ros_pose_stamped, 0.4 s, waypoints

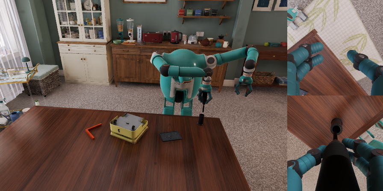R 384 150 218, 0 5 -100, -67 -74 -3, 23, tips 0 -21 145, 12 19 146, -12 19 146. L 331 439 272, 1 0 -100, 64 77 1, 39, tips 0 29 145, 12 -28 147, -12 -28 146. Base. Camera 1709 -202 922, -89 -8 -46, -9 100 1
right_pose: {position: {x: 0.3843, y: 0.1503, z: 0.2176}, orientation: {x: -0.932, y: 0.362, z: 0.010, w: 0.022}}
right_gripper: {position: 0.0229}
right_thumb: {thumb_x: 0.0000, thumb_y: -0.0209, thumb_z: 0.1452}
right_index: {index_x: 0.0115, index_y: 0.0190, index_z: 0.1464}
right_middle: {middle_x: -0.0115, middle_y: 0.0190, middle_z: 0.1463}
left_pose: {position: {x: 0.3308, y: 0.4394, z: 0.2716}, orientation: {x: 0.340, y: 0.940, z: 0.001, w: 0.005}}
left_gripper: {position: 0.0394}
left_thumb: {thumb_x: 0.0000, thumb_y: 0.0289, thumb_z: 0.1453}
left_index: {index_x: 0.0115, index_y: -0.0276, index_z: 0.1466}
left_middle: {middle_x: -0.0115, middle_y: -0.0275, middle_z: 0.1463}
base: {forward: 0.0000, left: 0.0000, turn_left: 0.000}

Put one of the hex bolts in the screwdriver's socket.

right_pose: {position: {x: 0.3837, y: 0.1501, z: 0.2439}, orientation: {x: -0.932, y: 0.362, z: 0.010, w: 0.022}}
right_gripper: {position: 0.0079}
right_thumb: {thumb_x: 0.0000, thumb_y: 0.0105, thumb_z: 0.1293}
right_index: {index_x: 0.0115, index_y: -0.0049, index_z: 0.1354}
right_middle: {middle_x: -0.0115, middle_y: -0.0049, middle_z: 0.1362}
left_pose: {position: {x: 0.3305, y: 0.4392, z: 0.2716}, orientation: {x: 0.340, y: 0.940, z: 0.001, w: 0.005}}
left_gripper: {position: 0.0395}
left_thumb: {thumb_x: 0.0000, thumb_y: 0.0290, thumb_z: 0.1453}
left_index: {index_x: 0.0115, index_y: -0.0277, index_z: 0.1465}
left_middle: {middle_x: -0.0115, middle_y: -0.0277, middle_z: 0.1462}
base: {forward: 0.0000, left: -0.0001, turn_left: 0.000}
